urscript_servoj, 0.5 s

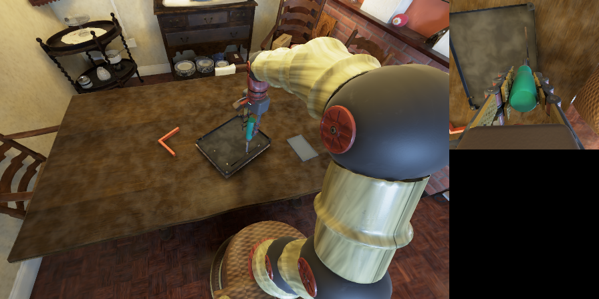R joints 5 -5 26 98 0 61 61, 515 -44 966, 1 -1 -100, -92 -40 -1, 33. Torso joints 55. Base. Camera 46 175 1536, 56 -13 -82, -22 -97 0
servoj([0.0906, -0.0944, 0.4501, 1.7070, -0.0039, 1.0640, 1.0709])
rq_move(191)
set_torso([0.055])
set_base([0.000, 0.000, 0.0000])

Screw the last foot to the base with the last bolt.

servoj([0.0933, -0.0943, 0.4546, 1.7111, -0.0034, 1.0558, 1.0682])
rq_move(255)
